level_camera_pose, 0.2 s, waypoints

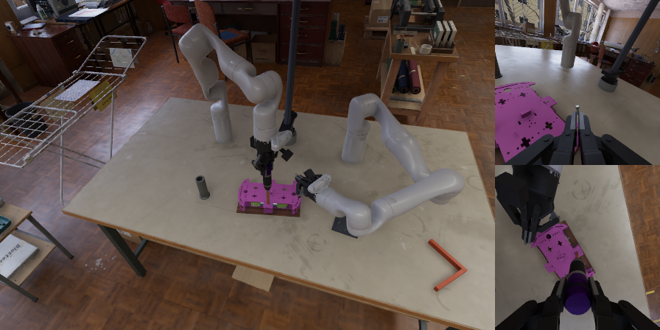R 13 696 700, 0 100 0, -62 0 -79, 31. L 144 829 757, -44 31 85, 83 -22 51, 2. Camera 1712, -6 69 72, 100 8 0
R503674425500600500438500421031 L536707439456531585583478551002

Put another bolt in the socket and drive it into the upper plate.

R503675425499600500439499421015 L535706440456510589590499544000
